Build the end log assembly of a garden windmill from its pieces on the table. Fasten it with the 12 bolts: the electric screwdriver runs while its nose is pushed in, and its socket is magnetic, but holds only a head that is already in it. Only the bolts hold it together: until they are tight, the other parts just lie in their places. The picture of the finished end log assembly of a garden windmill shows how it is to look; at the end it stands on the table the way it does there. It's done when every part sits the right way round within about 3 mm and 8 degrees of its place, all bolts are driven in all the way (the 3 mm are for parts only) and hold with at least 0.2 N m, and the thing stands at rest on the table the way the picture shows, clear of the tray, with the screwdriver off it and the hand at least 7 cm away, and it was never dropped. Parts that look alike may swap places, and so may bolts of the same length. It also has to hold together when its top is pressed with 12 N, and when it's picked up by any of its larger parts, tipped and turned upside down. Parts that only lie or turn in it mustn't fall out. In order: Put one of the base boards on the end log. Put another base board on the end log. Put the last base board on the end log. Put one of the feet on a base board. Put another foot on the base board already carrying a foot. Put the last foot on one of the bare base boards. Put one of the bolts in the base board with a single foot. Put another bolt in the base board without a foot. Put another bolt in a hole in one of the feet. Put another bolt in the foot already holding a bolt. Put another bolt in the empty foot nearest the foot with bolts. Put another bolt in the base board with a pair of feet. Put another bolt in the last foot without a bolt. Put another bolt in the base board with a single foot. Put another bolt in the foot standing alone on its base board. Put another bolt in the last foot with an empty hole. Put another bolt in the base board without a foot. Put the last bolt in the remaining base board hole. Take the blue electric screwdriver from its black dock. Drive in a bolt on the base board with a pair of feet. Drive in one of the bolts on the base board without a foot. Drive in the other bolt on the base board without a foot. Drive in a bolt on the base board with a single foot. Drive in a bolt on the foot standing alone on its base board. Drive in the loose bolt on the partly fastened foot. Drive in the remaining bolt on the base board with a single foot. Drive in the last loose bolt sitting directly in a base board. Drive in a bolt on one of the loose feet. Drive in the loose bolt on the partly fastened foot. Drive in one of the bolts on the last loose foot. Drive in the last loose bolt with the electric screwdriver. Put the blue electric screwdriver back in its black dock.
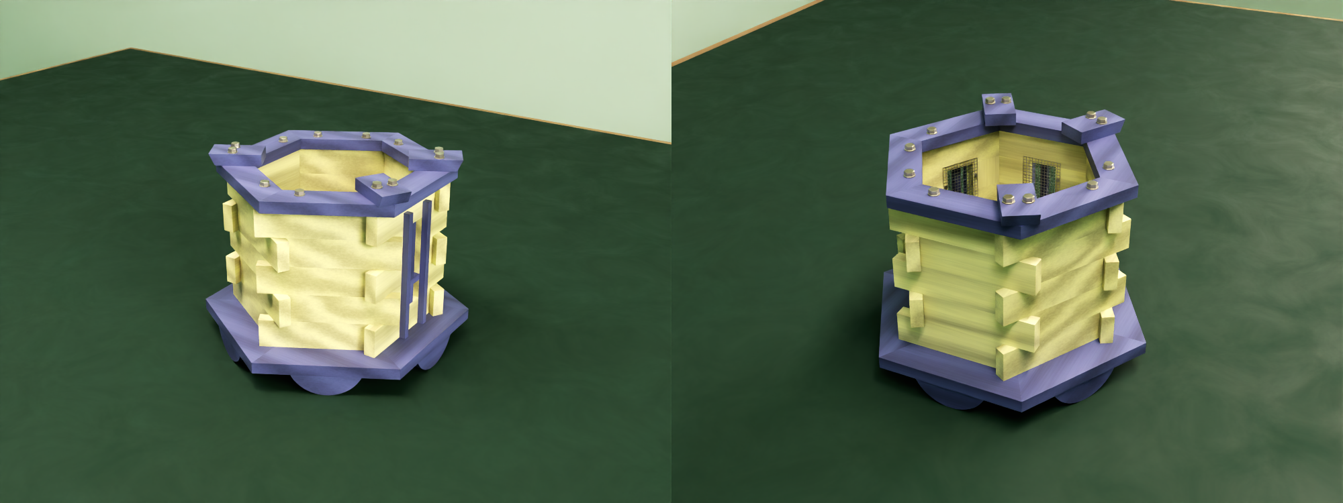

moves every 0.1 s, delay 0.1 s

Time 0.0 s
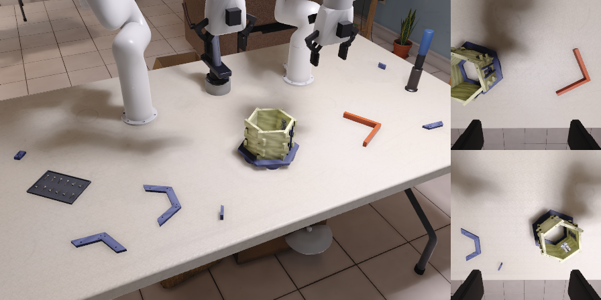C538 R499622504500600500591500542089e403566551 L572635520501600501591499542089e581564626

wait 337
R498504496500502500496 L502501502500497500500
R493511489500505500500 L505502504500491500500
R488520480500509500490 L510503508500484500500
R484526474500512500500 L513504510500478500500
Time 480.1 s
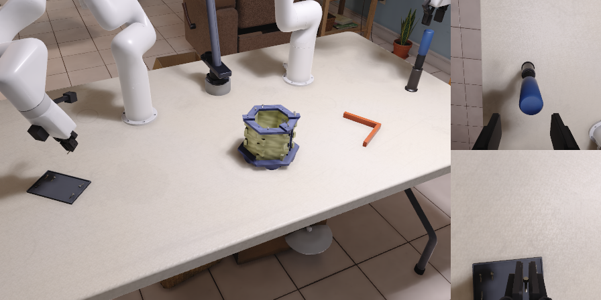C538 R393673473523593530591490461006e383575553 L681637606500600500414500449056e577565633

R529453506509509488500
R530452506509509488500
R531454507509508488500
R534459508510508488500
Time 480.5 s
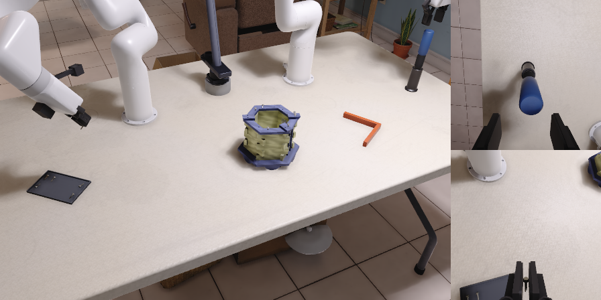C538 R406654475541584535584481448006e384575556 L681637606500600500414500449056e577565633

R538467508510508488500
R545477509510508488500
R549485511510508489500
R553492513510507489500
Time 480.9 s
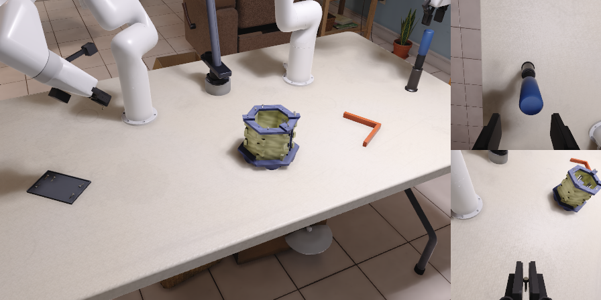C538 R422642479557572541574477437006e383575557 L681637606500600500414500449056e577565633

R553496512510507489500e500500501
R554499512511506489500
R555499511511506489500
R554500510511506489500
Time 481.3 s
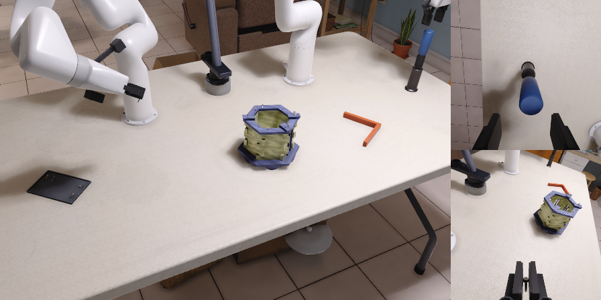C538 R444640484569556545565478427006e383575557 L681637606500600500414500449056e577565633

R555501511511507489500
R553501511511507490500
R553500512511506490500
R553503512512506490500
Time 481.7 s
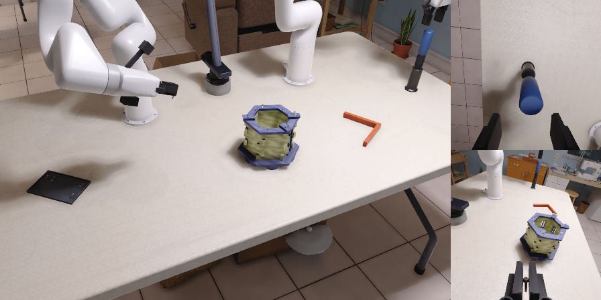C538 R466640489580539546556481419006e383575553 L681637606500600500414500449056e577565632

R550506511512506490500
R550510511512505489500e507499472
R551513511511505489500
R549518509511505490500
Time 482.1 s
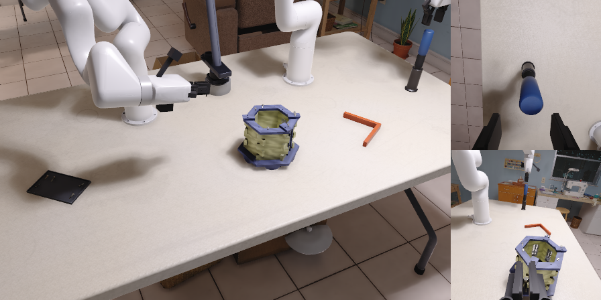C538 R487643494586519547549488414006e385574544 L681637606500600500414500449056e577565632

R547522507512505491500
R545523507512504491500
R541523507511504492500
R530521506507503495500
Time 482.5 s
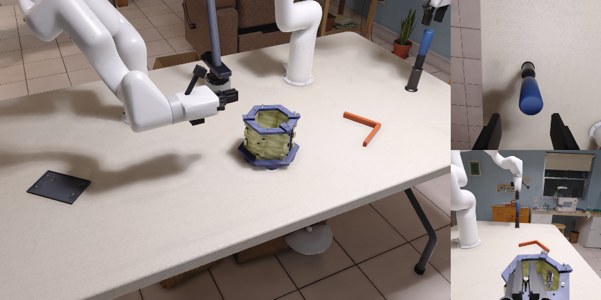C538 R506651497590499544544496410006e388580523 L681637606500600500414500449056e577565632

R519520506504502497500
R508520502502502499500
R503519501
R501513500
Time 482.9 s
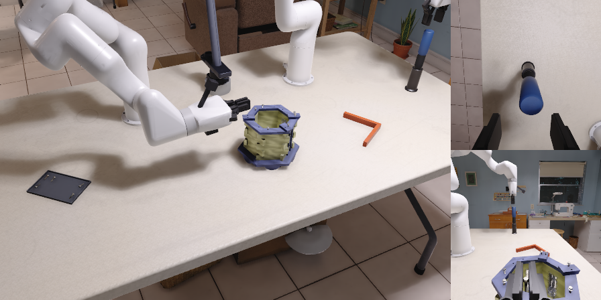C538 R513659499591492541541500409006e388590508 L681637606500600500414500449056e577565632

hold
hold
hold
hold
hold
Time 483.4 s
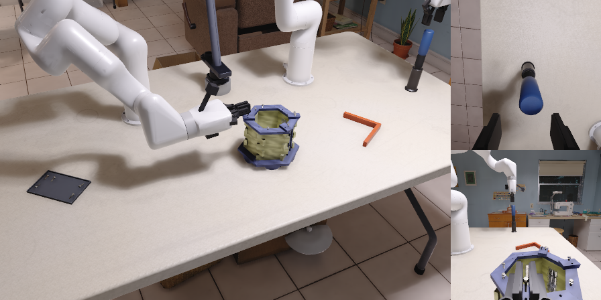C538 R513661499591493541541500409006e388592506 L681637606500600500414500449056e577565633

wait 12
R500501500
R499504500
R499506500
R500505500
R500504500
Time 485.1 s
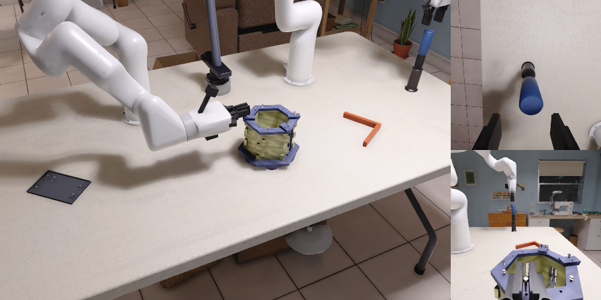C538 R513663499591493541541500409006e388593505 L681637606500600500414500449056e577565633

R499504499
R499504499
R500504500
R500500500
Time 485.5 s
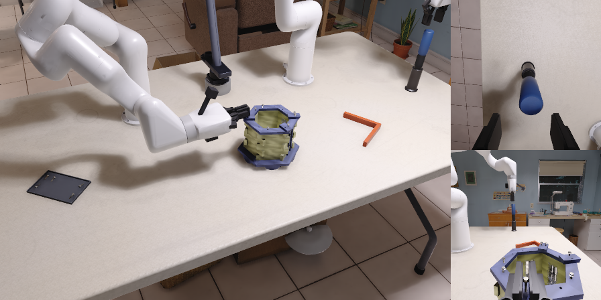C538 R513664498591492541541500409006e388594504 L681637606500600500414500449056e577565633

hold
hold
hold
hold
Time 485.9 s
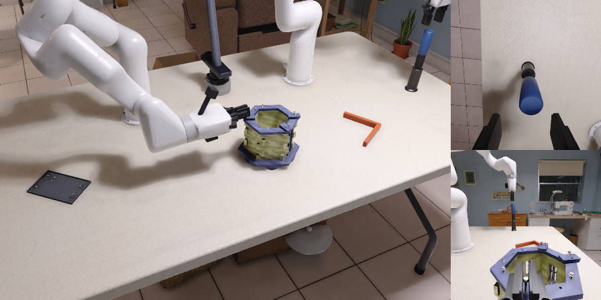C538 R513664498591493541541500409006e388594504 L681637606500600500414500449056e577565633

hold
hold
hold
hold
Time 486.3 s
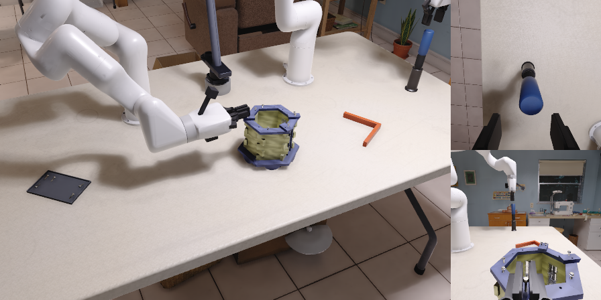C538 R513664498591493541541500409006e388594504 L681637606500600500414500449056e577565633

hold
hold
hold
hold
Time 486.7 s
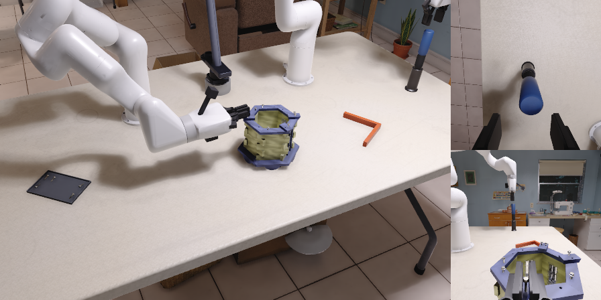C538 R513664498591493541541500409006e388594504 L681637606500600500414500449056e577565633

hold
hold
hold
hold
